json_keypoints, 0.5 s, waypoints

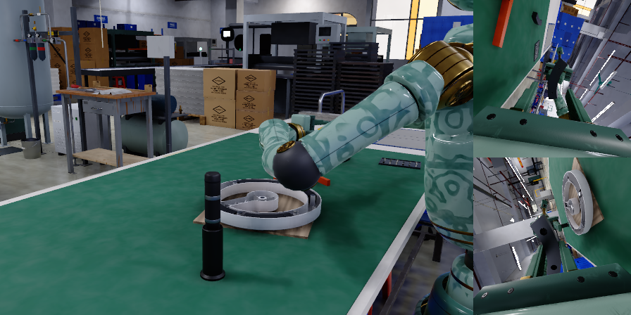R 450 -26 189, 0 100 -10, -4 -10 -99, 27. L 458 79 187, 0 -100 -9, 5 -9 99, 55. Base. Camera -244 1053 417, 72 -65 -25, -67 -74 1
{"right": {"points": [449.8, -145.9, 200.5, 450.8, -24.1, 212.3, 448.8, -28.7, 165.3]}, "left": {"points": [457.6, 198.5, 198.0, 459.9, 75.6, 224.3, 456.2, 82.3, 150.0]}, "base": [0.0, 0.0, 0.000]}

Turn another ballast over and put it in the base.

{"right": {"points": [448.2, -132.5, 196.3, 448.4, -12.6, 215.7, 448.2, -12.4, 178.3]}, "left": {"points": [449.3, 192.1, 192.9, 449.4, 72.0, 231.2, 449.8, 72.1, 154.6]}}
